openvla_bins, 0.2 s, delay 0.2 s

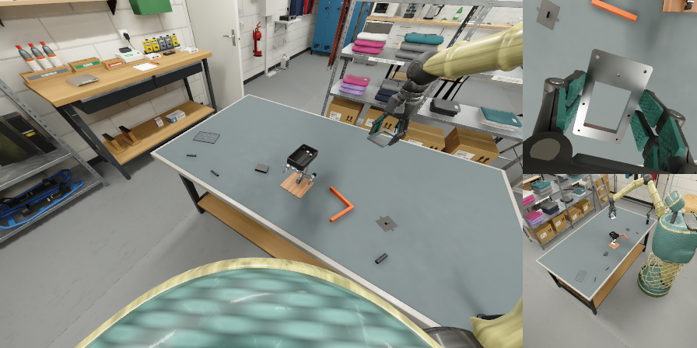R 480 -153 679, 0 67 74, -54 -62 57, 69. Base. Head 3 48. Camera 678, 0 -67 -74

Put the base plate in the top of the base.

116 130 119 128 105 102 126 128 128 128 128 128
